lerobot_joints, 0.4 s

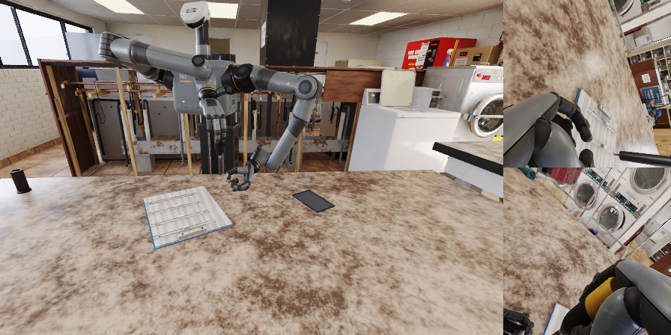R joints 105 23 -83 98 -113 62 -106, 409 215 1027, 2 4 -100, 83 56 4, 27, tips 17 27 123, 26 71 125, 6 69 124, -14 42 56. L joints 45 84 -121 113 -80 -62 -84, 391 238 852, 65 -76 5, -63 -50 59, 1, tips 17 -34 108, 25 -59 109, 6 -44 75, -13 -40 66. Torso joints 668. Base. Camera 1150 526 1245, -90 -23 -38, -26 97 2
{"right_j1.pos": 104.8, "right_j2.pos": 23.2, "right_j3.pos": -82.8, "right_j4.pos": 97.9, "right_j5.pos": -113.1, "right_j6.pos": 61.6, "right_j7.pos": -106.5, "right_grip.pos": 28, "right_thumb_x.pos": 17.5, "right_thumb_y.pos": 26.9, "right_thumb_z.pos": 123.1, "right_index_x.pos": 25.7, "right_index_y.pos": 70.8, "right_index_z.pos": 124.6, "right_middle_x.pos": 5.6, "right_middle_y.pos": 69.4, "right_middle_z.pos": 123.8, "right_ring_x.pos": -13.5, "right_ring_y.pos": 42.4, "right_ring_z.pos": 56.4, "left_j1.pos": 44.6, "left_j2.pos": 83.8, "left_j3.pos": -120.9, "left_j4.pos": 112.8, "left_j5.pos": -79.7, "left_j6.pos": -61.7, "left_j7.pos": -83.6, "left_grip.pos": 1, "left_thumb_x.pos": 16.9, "left_thumb_y.pos": -34.1, "left_thumb_z.pos": 107.9, "left_index_x.pos": 25.0, "left_index_y.pos": -58.8, "left_index_z.pos": 109.3, "left_middle_x.pos": 5.6, "left_middle_y.pos": -43.8, "left_middle_z.pos": 74.8, "left_ring_x.pos": -13.1, "left_ring_y.pos": -40.4, "left_ring_z.pos": 66.3, "t1.pos": 667.5, "forward.pos": 0.0, "left.pos": 0.0, "turn_left.pos": 0.0}

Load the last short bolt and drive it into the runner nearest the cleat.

{"right_j1.pos": 104.9, "right_j2.pos": 23.5, "right_j3.pos": -82.5, "right_j4.pos": 98.0, "right_j5.pos": -112.7, "right_j6.pos": 61.8, "right_j7.pos": -106.8, "right_grip.pos": 12, "right_thumb_x.pos": 21.0, "right_thumb_y.pos": 59.9, "right_thumb_z.pos": 110.0, "right_index_x.pos": 25.7, "right_index_y.pos": 52.8, "right_index_z.pos": 119.6, "right_middle_x.pos": 4.6, "right_middle_y.pos": 53.4, "right_middle_z.pos": 117.1, "right_ring_x.pos": -13.4, "right_ring_y.pos": 42.5, "right_ring_z.pos": 56.3, "left_j1.pos": 44.7, "left_j2.pos": 83.8, "left_j3.pos": -121.0, "left_j4.pos": 112.9, "left_j5.pos": -79.7, "left_j6.pos": -61.7, "left_j7.pos": -83.7, "left_grip.pos": 1, "left_thumb_x.pos": 17.0, "left_thumb_y.pos": -33.8, "left_thumb_z.pos": 108.0, "left_index_x.pos": 25.2, "left_index_y.pos": -58.9, "left_index_z.pos": 109.3, "left_middle_x.pos": 5.6, "left_middle_y.pos": -43.9, "left_middle_z.pos": 74.8, "left_ring_x.pos": -13.2, "left_ring_y.pos": -40.4, "left_ring_z.pos": 65.9, "t1.pos": 667.4, "forward.pos": 0.0, "left.pos": 0.0, "turn_left.pos": 0.0}
